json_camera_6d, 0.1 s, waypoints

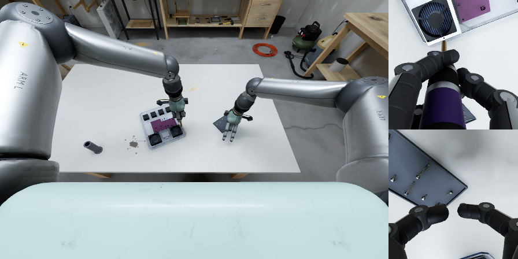R 204 -26 796, -13 45 88, -14 87 -47, 9, tips 0 -14 129, 23 101 130, 0 12 131, -23 102 129. L -79 -85 725, 4 43 90, 0 -90 43, 24, tips 0 11 144, 23 -3 147, 0 -31 146, -23 9 139. Base. Head 0 60. Camera 750, 0 -49 -87
{"right": {"position": [0.204, -0.026, 0.796], "rotation": [0.982, 0.185, 0.049, -0.141, 0.873, -0.467], "gripper": 0.009, "thumb": [0.000, -0.014, 0.129], "index": [0.023, 0.101, 0.130], "middle": [0.000, 0.012, 0.131], "ring": [-0.023, 0.102, 0.129]}, "left": {"position": [-0.079, -0.085, 0.725], "rotation": [-0.999, 0.017, 0.034, -0.001, -0.902, 0.432], "gripper": 0.024, "thumb": [0.000, 0.011, 0.144], "index": [0.023, -0.003, 0.147], "middle": [0.000, -0.031, 0.146], "ring": [-0.023, 0.009, 0.139]}, "base": [0.000, 0.000, 0.000], "head": [-0.002, 1.049]}

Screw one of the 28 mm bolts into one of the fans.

{"right": {"position": [0.207, -0.031, 0.803], "rotation": [0.979, -0.112, 0.168, 0.175, 0.888, -0.424], "gripper": 0.009, "thumb": [0.000, -0.015, 0.128], "index": [0.023, 0.103, 0.129], "middle": [0.000, 0.012, 0.131], "ring": [-0.023, 0.102, 0.129]}, "left": {"position": [-0.078, -0.085, 0.724], "rotation": [-0.999, 0.017, 0.034, -0.001, -0.902, 0.432], "gripper": 0.010, "thumb": [0.000, -0.007, 0.135], "index": [0.023, -0.001, 0.146], "middle": [0.000, -0.004, 0.137], "ring": [-0.023, 0.011, 0.138]}, "base": [0.000, -0.001, 0.000], "head": [-0.001, 1.046]}
